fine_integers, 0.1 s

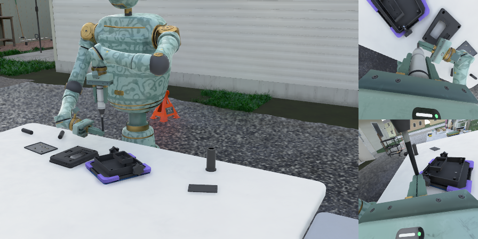R 375 66 116, -17 97 -19, 99 17 0, 1. L 373 78 275, 1 0 -100, 26 -96 0, 34. Base. Camera 1780 1327 742, -82 -49 -29, -51 86 -1
37453,6647,11644,-12057,-14322,-9995,82,37289,7760,27519,31113,4166,81,3394,0,0,0

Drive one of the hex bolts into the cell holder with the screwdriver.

37431,6624,11663,-12046,-14322,-9995,0,37334,7751,27577,31382,2814,119,0,1,-14,0
